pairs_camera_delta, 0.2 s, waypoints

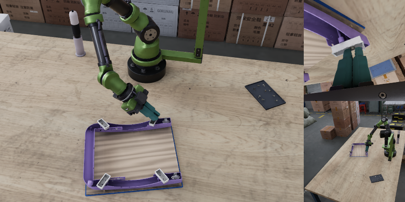R 10 53 1198, 71 59 39, 39 -79 48, 6. Camera 961, 0 -70 -71

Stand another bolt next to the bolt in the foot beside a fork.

position x=+0 y=+1 z=+1 rotation rx=+0.0 ry=+0.0 rz=-0.4 grip=+1
